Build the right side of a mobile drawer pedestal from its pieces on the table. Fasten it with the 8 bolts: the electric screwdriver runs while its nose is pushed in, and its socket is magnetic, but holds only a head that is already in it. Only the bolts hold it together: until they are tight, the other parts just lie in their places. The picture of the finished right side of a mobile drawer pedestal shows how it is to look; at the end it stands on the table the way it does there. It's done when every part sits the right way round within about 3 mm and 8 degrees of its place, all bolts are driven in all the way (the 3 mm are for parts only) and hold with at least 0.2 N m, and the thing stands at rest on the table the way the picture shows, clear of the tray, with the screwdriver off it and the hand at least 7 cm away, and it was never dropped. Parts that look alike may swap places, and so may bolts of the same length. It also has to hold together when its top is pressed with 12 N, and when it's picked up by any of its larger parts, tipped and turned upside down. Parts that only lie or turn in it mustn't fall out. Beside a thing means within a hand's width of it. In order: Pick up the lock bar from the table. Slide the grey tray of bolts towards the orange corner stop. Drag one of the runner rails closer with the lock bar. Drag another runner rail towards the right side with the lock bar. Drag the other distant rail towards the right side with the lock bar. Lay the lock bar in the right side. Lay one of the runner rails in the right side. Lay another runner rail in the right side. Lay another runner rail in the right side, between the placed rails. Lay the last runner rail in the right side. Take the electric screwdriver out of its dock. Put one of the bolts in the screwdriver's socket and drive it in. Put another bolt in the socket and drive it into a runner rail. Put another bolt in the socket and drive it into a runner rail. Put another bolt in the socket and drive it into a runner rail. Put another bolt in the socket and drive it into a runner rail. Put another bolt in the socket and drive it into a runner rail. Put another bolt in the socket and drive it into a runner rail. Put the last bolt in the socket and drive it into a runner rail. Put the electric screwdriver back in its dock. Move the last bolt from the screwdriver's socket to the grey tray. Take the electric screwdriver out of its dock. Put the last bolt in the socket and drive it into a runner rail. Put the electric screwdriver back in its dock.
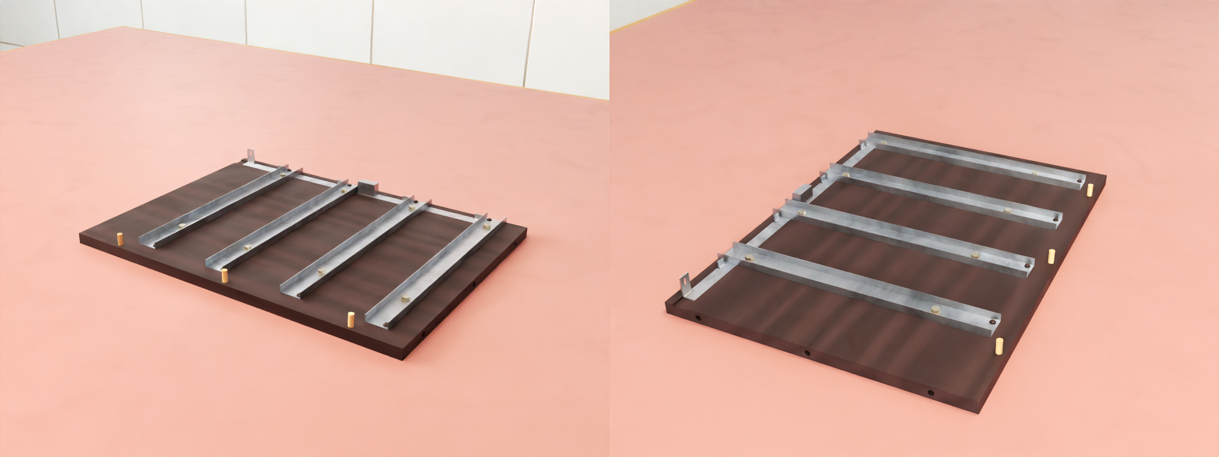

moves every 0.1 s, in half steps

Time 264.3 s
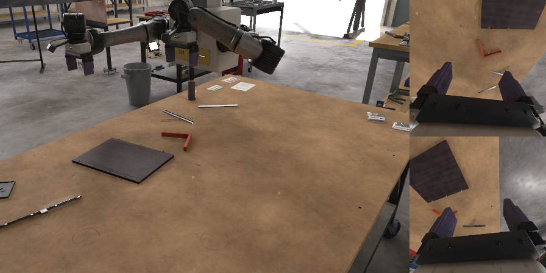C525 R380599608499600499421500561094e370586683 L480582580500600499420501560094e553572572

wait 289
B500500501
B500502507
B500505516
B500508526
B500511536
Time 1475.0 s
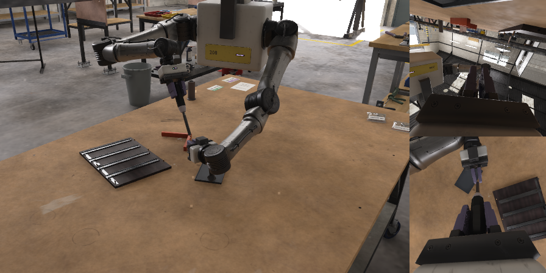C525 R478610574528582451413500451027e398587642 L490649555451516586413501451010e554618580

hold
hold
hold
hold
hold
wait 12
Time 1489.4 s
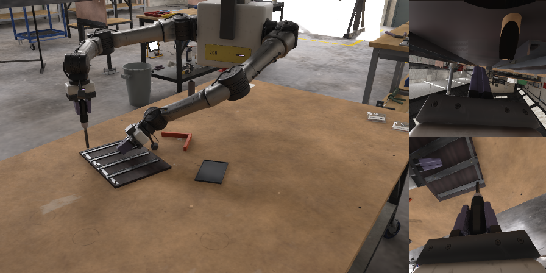C525 R388628575499600501413499450027e389580657 L421666570428561467541500409000e528601586

R495508502
R494512504
R495510506
R496506505
hold
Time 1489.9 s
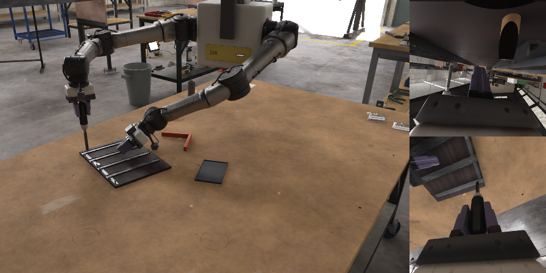C525 R387631576499600501413499450027e389581658 L421666570428561467541500409000e528601586

hold
hold
hold
hold
hold
hold
hold
hold
hold
hold
hold
R499498497
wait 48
R500500500
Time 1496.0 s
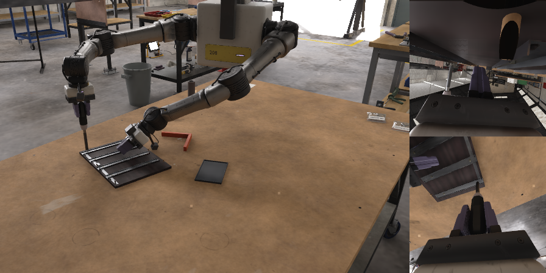C525 R387631576499600501413499450027e389581657 L421666570428561467541500409000e528601586

hold
R498502499
R498502499
R498504499
hold
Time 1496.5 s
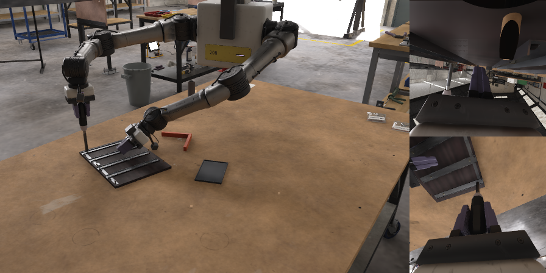C525 R387632576499600501413499450027e389581657 L421666570428561467541500409000e528601586

R500502500
hold
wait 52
R500500500
R500502500
R498504499
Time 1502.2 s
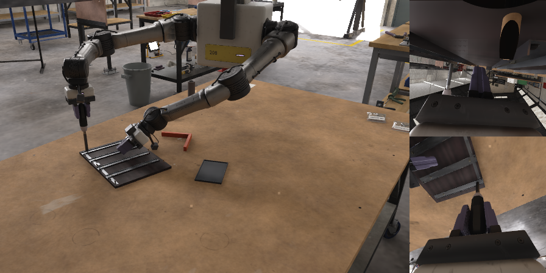C525 R387632576499600501413499450027e389582657 L421666570428561467541500409000e528601586

R498504499
R500504500
R500506500
R500508500
R502510501
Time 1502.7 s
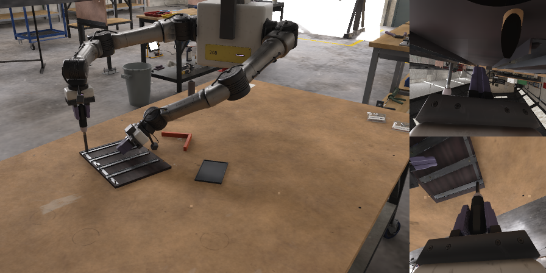C525 R387633576499600501413500450027e389582657 L420665570428561467541500409000e528601586

R502508501499500502500
hold
hold
R499506502
hold
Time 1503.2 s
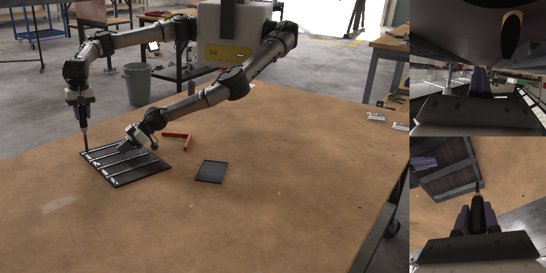C525 R387633576499600501413500450027e389582657 L420666570428561467541500409000e528601586

hold
hold
hold
hold
hold
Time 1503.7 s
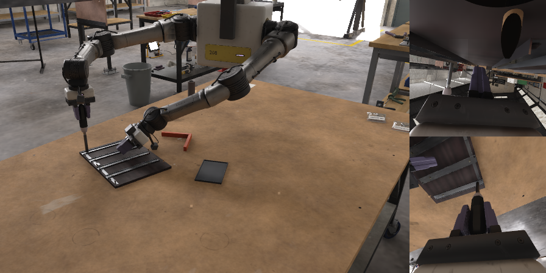C525 R387633576499600501413500450027e389582657 L420665570428561467541500409000e528601586

hold
hold
hold
hold
hold
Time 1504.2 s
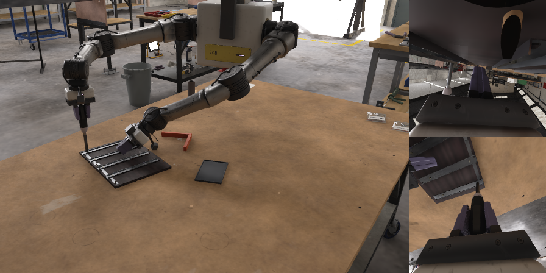C525 R387633576499600500413499450027e389582657 L420665570428561467541500409000e528601586

hold
hold
hold
hold
hold
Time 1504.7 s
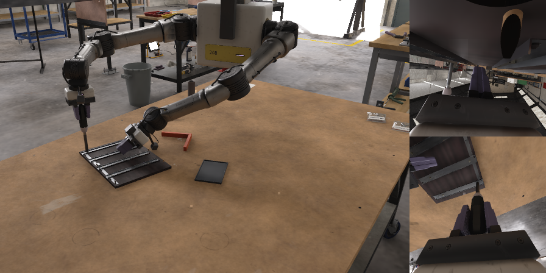C525 R387633576499600500413500450027e389582657 L420665570428561467541500409000e528601586

hold
hold
hold
hold
hold
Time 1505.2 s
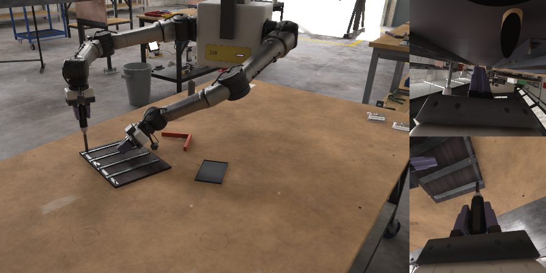C525 R387633576499600501413500450027e389582657 L420665570428561467541500409000e528601586

hold
hold
hold
hold
hold
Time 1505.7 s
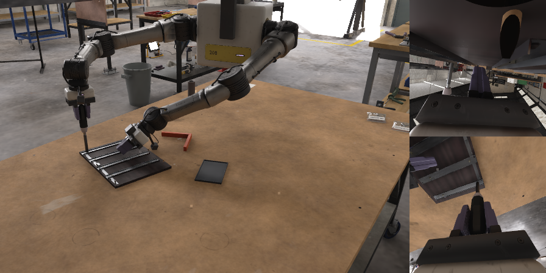C525 R387634576499600500413499450027e389582657 L421665570428561467541500409000e528601586

hold
hold
hold
hold
hold
